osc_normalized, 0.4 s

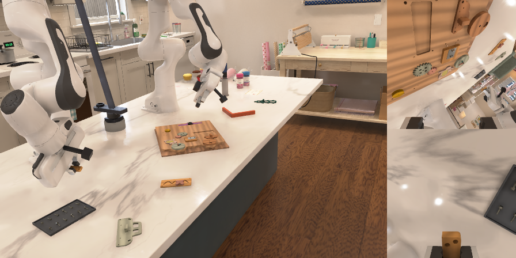R 354 -545 117, 0 49 -87, 20 -86 -48, 15. L 431 105 148, 0 -76 -65, 69 -47 55, 54. Camera 1167 -1151 567, -50 80 -35, 86 51 -6

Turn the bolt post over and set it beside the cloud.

[0.162, 0.545, 0.093, 0.281, -0.091, 0.128, 0.80, 0.267, -0.126, 0.183, -0.653, 0.014, 0.015, -0.34]
